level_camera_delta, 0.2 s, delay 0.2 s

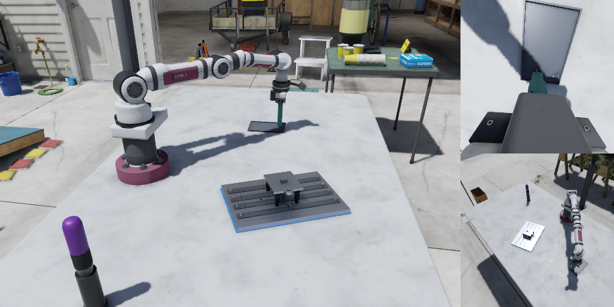R 184 567 1343, 0 100 0, 15 0 99, 0. Camera 1355, -1 46 89, 100 3 0

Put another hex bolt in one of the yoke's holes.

R501504500500501500500
